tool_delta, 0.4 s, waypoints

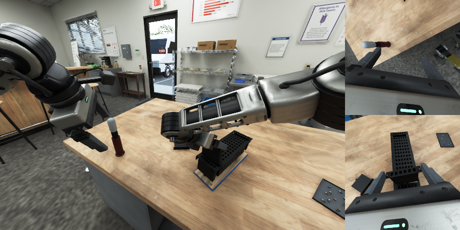R 146 286 344, 70 59 40, 61 -19 -77, 93. L -198 184 274, 10 91 41, 31 36 -88, 108. Base. Camera 474, 0 45 89, 100 0 0

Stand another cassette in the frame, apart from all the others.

R489507499507510512487 L500500500 B500500500
